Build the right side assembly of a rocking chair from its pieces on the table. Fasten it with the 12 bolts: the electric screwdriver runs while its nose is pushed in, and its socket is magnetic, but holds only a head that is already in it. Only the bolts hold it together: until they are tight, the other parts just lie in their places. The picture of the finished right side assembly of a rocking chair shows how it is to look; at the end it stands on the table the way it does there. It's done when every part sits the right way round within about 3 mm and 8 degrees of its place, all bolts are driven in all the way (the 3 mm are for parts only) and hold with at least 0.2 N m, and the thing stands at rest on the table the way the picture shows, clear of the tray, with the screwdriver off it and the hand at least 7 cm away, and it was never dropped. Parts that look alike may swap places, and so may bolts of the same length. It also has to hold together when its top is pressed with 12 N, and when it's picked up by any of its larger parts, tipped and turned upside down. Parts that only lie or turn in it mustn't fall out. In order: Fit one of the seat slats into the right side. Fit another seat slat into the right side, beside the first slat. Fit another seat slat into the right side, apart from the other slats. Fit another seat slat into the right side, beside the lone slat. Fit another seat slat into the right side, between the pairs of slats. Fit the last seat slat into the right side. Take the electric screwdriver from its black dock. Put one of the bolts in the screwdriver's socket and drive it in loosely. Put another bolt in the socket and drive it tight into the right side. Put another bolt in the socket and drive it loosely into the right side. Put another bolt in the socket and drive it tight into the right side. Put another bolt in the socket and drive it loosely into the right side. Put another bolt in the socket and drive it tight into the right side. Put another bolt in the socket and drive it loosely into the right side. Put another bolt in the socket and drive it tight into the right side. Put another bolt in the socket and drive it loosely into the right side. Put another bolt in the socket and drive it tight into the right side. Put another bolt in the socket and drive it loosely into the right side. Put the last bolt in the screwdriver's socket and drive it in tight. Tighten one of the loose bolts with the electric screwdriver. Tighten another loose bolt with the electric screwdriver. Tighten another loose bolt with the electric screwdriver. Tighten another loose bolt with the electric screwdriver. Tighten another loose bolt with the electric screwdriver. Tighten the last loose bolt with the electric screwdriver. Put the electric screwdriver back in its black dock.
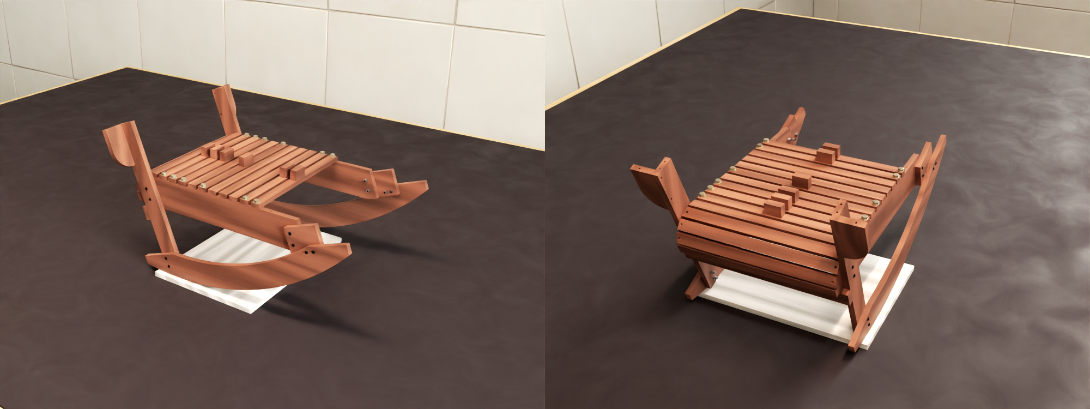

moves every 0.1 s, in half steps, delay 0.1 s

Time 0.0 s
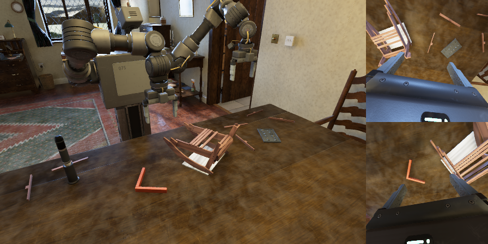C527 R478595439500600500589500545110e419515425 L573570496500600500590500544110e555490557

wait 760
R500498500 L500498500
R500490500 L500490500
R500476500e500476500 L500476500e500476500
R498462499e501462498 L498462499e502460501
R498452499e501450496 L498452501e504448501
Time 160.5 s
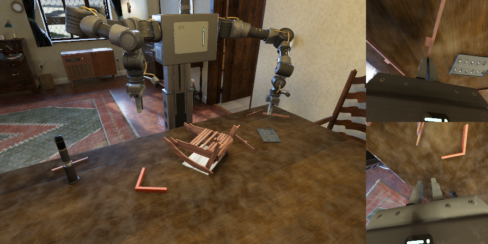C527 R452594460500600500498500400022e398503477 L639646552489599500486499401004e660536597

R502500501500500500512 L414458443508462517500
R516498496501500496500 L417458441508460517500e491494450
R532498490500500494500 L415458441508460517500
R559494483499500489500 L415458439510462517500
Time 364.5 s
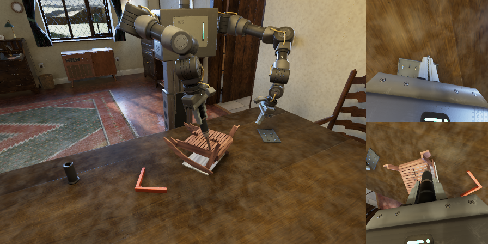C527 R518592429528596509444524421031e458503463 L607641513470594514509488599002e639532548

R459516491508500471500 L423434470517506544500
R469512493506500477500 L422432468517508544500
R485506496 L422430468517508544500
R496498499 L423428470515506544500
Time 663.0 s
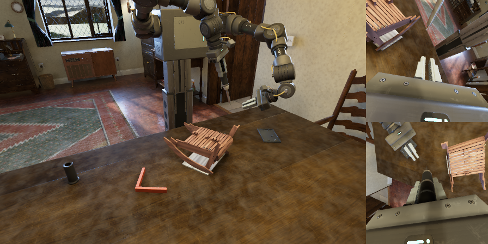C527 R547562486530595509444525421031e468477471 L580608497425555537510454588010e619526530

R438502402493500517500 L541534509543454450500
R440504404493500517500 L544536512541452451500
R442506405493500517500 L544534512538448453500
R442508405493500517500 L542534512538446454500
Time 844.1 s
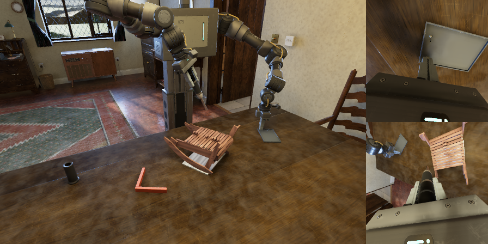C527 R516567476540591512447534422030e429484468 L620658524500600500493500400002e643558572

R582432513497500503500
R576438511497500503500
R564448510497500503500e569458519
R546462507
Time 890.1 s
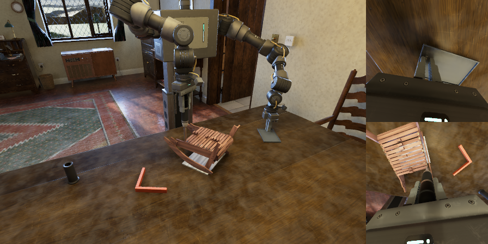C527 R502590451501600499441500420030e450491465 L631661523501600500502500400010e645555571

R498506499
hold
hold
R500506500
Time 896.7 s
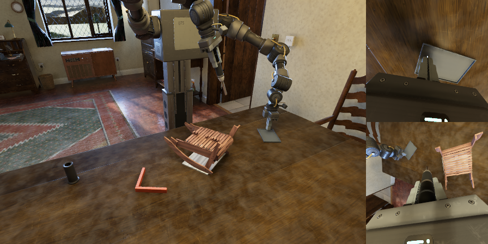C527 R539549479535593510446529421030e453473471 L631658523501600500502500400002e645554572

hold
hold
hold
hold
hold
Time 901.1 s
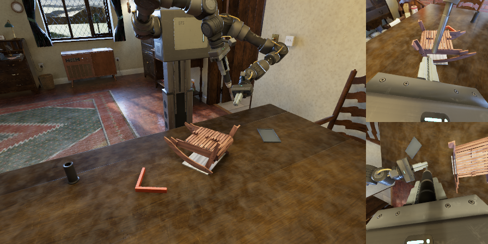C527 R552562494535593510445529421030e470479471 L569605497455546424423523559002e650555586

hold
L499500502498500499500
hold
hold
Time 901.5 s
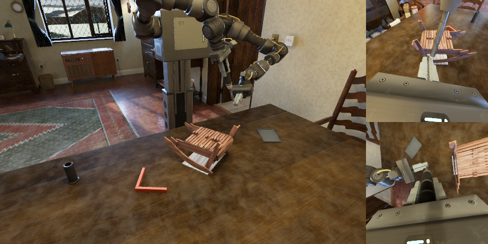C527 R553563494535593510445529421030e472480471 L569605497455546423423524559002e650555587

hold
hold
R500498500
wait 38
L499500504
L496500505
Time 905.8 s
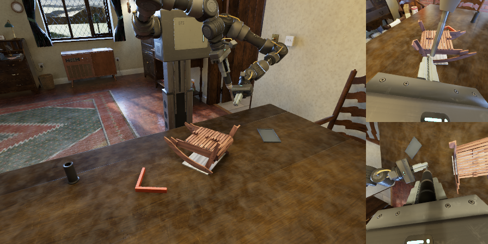C527 R553563494535593510445529421030e472480471 L569605497455546423423524559002e650556587

L496498507
L496498507
L496496507
L495494503
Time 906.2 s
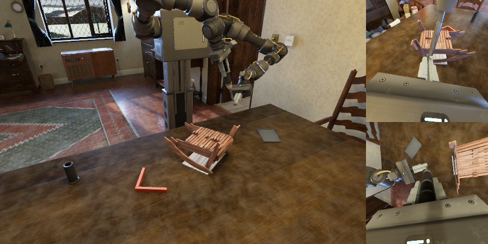C527 R553563494535593510445529421030e472480471 L568605498455546423423524559002e650556587

L496494501
hold
L498496501
L498494501
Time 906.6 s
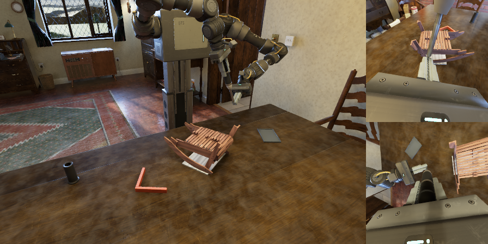C527 R553563494535593510445529421030e472480471 L568604498455546423423524559002e650556587

L498494499504512501500
L498496499510526503500
L498498499513536504500
L498498499515538504500
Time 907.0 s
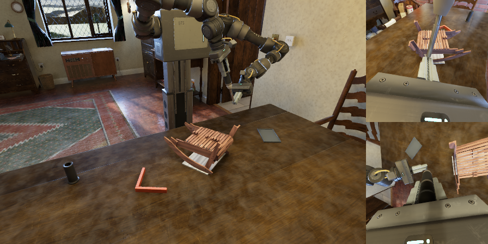C527 R553563494535593509445529421030e471480471 L567603498449548429428522566002e651552585

L498498499515538504500
L498498501515538504500e500460456
L498498501513540506500
L499498502513540504500
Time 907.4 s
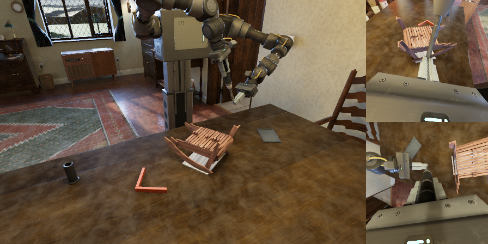C527 R553563494535593510445528421030e472480471 L567603498431553451448511585002e652544578

L500498500513538504500
L500500500515538504500
L498500501515538504500
L498500501514538502500
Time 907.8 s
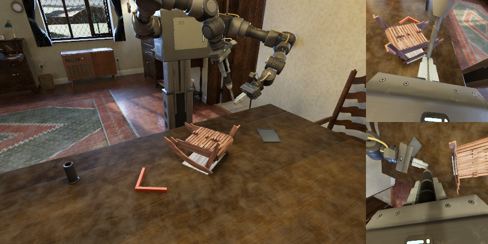C527 R553563494535593510445529421030e472480471 L567603498420554474470503595002e649538567

L498500501513538504500
L498500501513538504500
L498500501513538504500
L498500501514538502500
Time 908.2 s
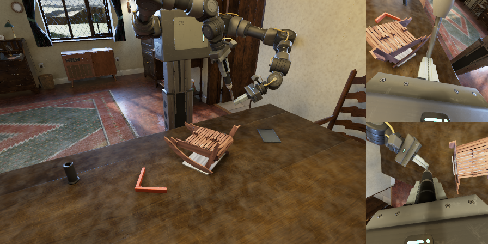C527 R553563494535593510445529421030e472480471 L567603499415552506501491600002e641534552

L498500501514540502500
L499500502513540504500
L498500499510528503500
L498498499
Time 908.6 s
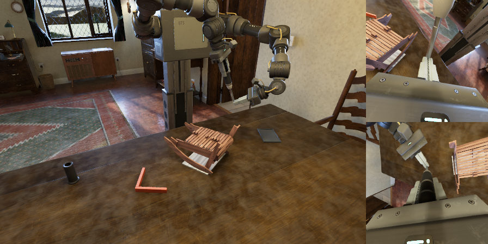C527 R553563494534593510445529421030e472480471 L567603499418548530525483595001e625528534

L500498500
hold
L501500502
hold
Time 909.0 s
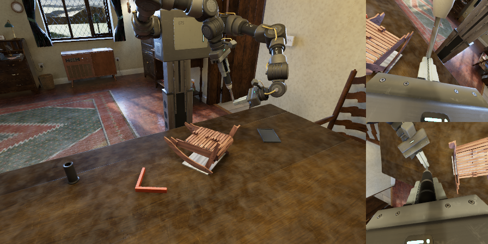C527 R553563494535593510445529421030e471480471 L567603498421547539533480592002e620527530

hold
hold
hold
hold
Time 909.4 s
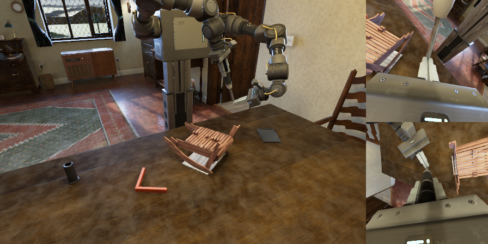C527 R553563494535593510445529421030e472480471 L567603498420547539533480592002e620527530

hold
hold
hold
hold
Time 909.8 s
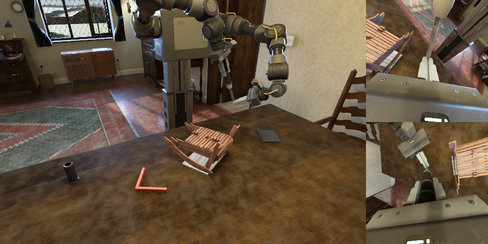C527 R553563494535593510445529421030e472480471 L567603498420547539533480592002e620527530

hold
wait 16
L500500500502500501514
L499500502502500501508
hold
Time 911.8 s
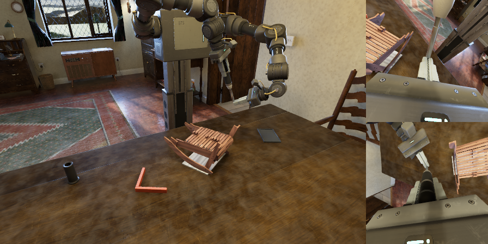C527 R553563494535593510445529421030e472480471 L567603498420547539533480592002e620527530

hold
L500500500
hold
hold
L511498497
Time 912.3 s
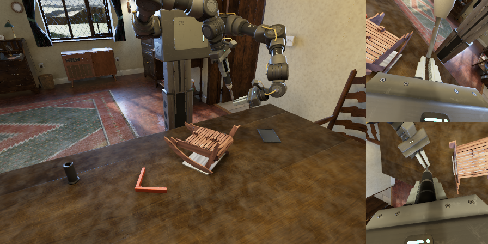C527 R553563494535593510445529421030e472480471 L567603498420546539533479592010e620527530

L529496492
R492492498499500502500 L551494502501496488500
R483486495499500504500 L571494522506490472500
R460490489497500512500 L582490542509482459500
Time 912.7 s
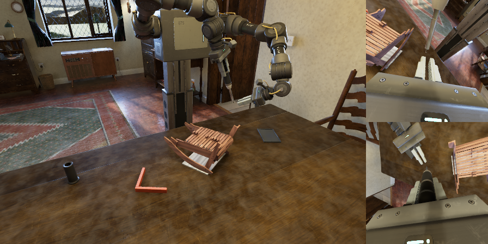C527 R552563493534594510445528421030e471480471 L575602498422550538530477592010e620525530

R439504481492500523500 L582488554510478451500
R420516473489500530500 L582486563509474446500
R415520470489500532500e503474513 L584488565509472446500
R422526474491500533500 L584490563506470450500
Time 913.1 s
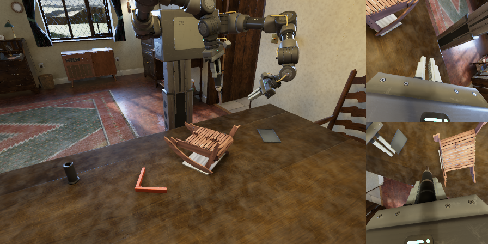C527 R539564489518598505442515420030e469476472 L592600509438572530504465593010e635513542

R434530477492500529500 L585490561503468451500
R453538483495500519500 L585490561501464451500
R470546489 L585488561499464452500
R483554495 L585488561496462455500e543480591
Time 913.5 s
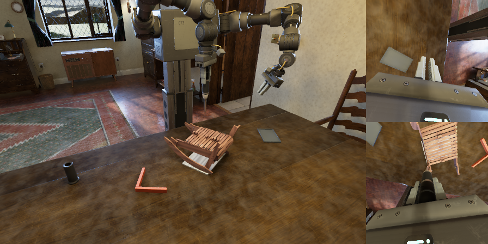C527 R528570485502600500440501420030e471475474 L607599520457588520473466590010e648503560

R488558497 L585486559494462455500
R495550496 L586486557491462458500
R501536498499500502500 L582486554489462459500
R502526501 L568488546490468468500
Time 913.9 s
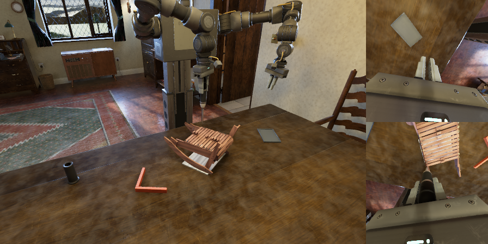C527 R525583483501600500440501420030e472483470 L627596534486599506438487577010e656499578

R501520502e511510499 L547490534492478477500
R498514499 L524496517495488488500
hold
hold
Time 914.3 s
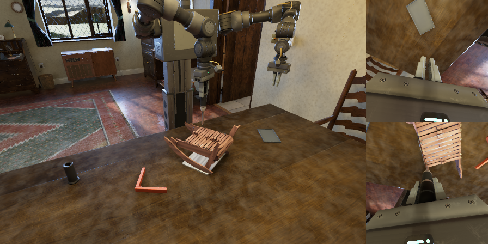C527 R525587484500600500440500420030e474486470 L636594540500600499427500568010e659499589

hold
hold
hold
L499498502
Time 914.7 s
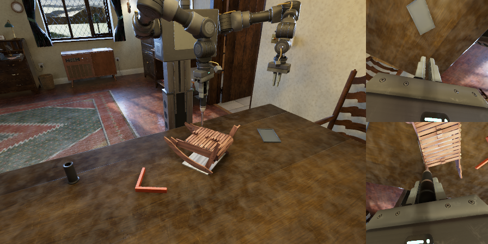C527 R525587483501600500440500420030e474486470 L636594539500600500427500568010e659499589

hold
hold
hold
hold
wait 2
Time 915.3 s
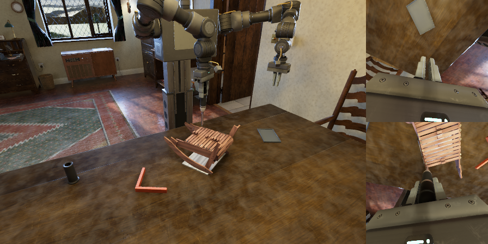C527 R525587483501600500440500420030e474486470 L636594540500600500427500568010e659499589

hold
hold
hold
hold
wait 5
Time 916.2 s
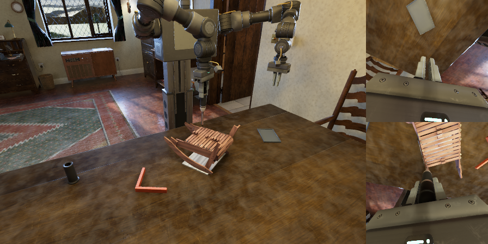C527 R525587483501600500440500420030e474486470 L636594540500600500427500568010e659499589

hold
hold
hold
hold
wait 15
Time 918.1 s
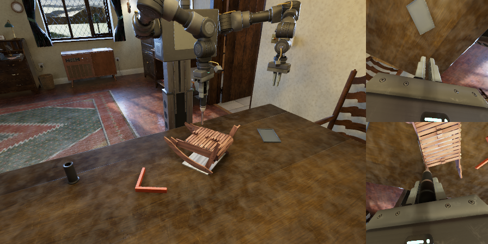C527 R525587483501600500440500420030e474486470 L636594540500600500427500568010e659499589

hold
hold
hold
hold
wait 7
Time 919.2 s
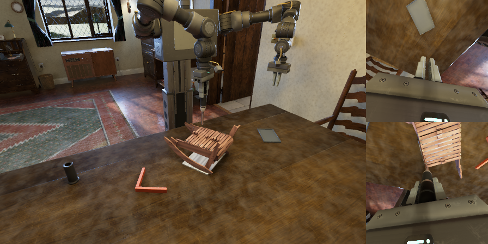C527 R525587483501600500440500420030e474486470 L636594540500600500427500568010e659499589

hold
hold
hold
hold
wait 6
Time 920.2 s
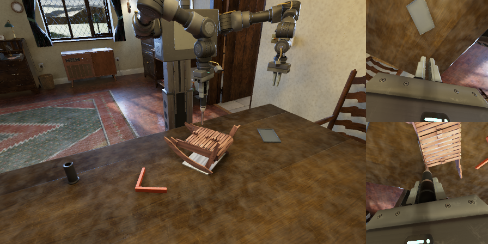C527 R525587483501600500440500420030e474486470 L636594540500600500427500568010e659499589

hold
hold
hold
hold
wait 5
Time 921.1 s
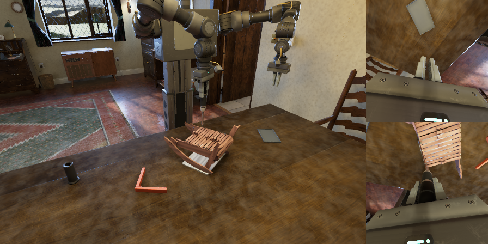C527 R525587483501600500440500420030e474486470 L636594540500600500427500568010e659499589

hold
R499498502
R499500502
hold
R500500500
R500500500
R500500500
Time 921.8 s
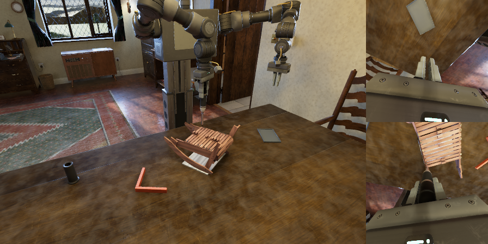C527 R525587484501600500440500420030e474486470 L636594540500600500427500568010e659499589

R500500500
hold
R499500502
hold
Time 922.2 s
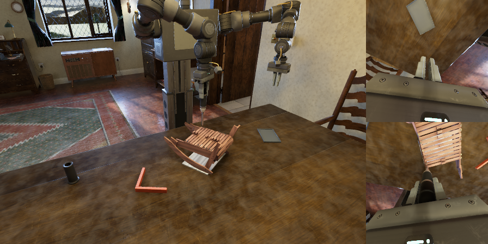C527 R525588483501600500440500420030e474487470 L636594540500600500427500568010e659499589

hold
R500500500
hold
hold
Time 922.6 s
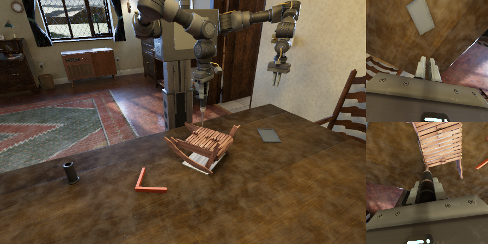C527 R525588484501600500440500420030e474487470 L636594540500600500427500568010e659499589

hold
hold
hold
hold
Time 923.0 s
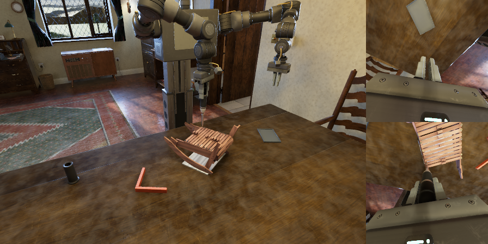C527 R525588484501600500440500420030e474487470 L636594540500600500427500568010e659499589

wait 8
R498500499
hold
R498502501
hold
R499502502
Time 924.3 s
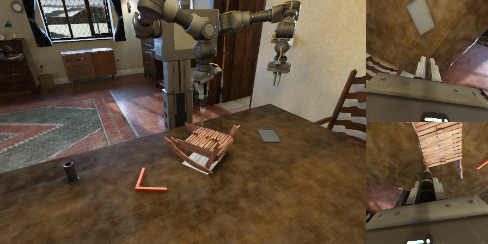C527 R525589484501600500440500420030e474487469 L636594540500600500427500568010e659499589

hold
R500500500
hold
R500500500
hold
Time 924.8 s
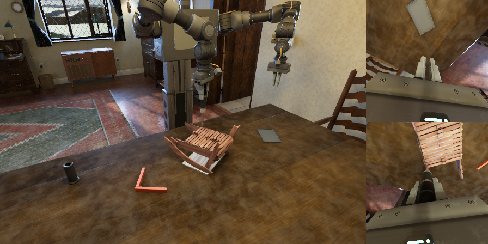C527 R525589484501600500440500420030e475488469 L636594540500600500427500568010e659499589

R499500502
hold
R500500500
R500500500
hold
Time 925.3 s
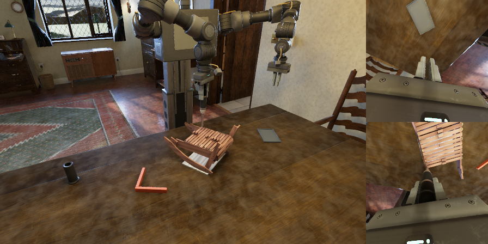C527 R525590484500600500440500420030e475488469 L636594540500600500427500568010e659499589

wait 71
R500502500
R500504500
R499506502
R500508500
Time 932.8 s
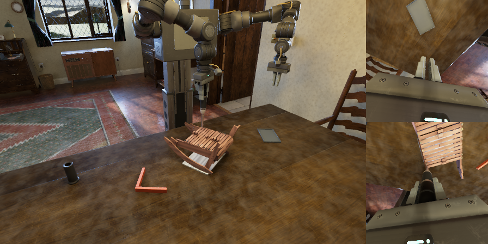C527 R525590484500600500440500420030e475488469 L635594540500600500427500568010e659499589

hold
hold
hold
hold
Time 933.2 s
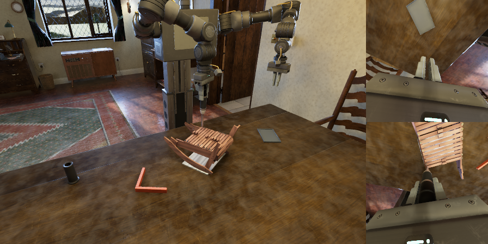C527 R525590484500600500440500420030e475489469 L635594540500600500427500568010e659499589

hold
R500506500
hold
hold
